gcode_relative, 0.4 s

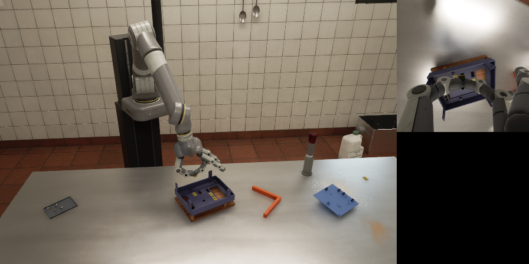R 649 -67 101, 11 14 -98, 32 93 17, 0, tips 0 -13 158, 30 115 164, 0 9 160, -30 115 165. Base. Camera 1587 -640 883, -75 47 -47, 54 84 -2

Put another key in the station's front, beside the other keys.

G91 G1 X41.4 Y36.0 Z-22.2 A0.5 B-1.1 C3.9 S0.0
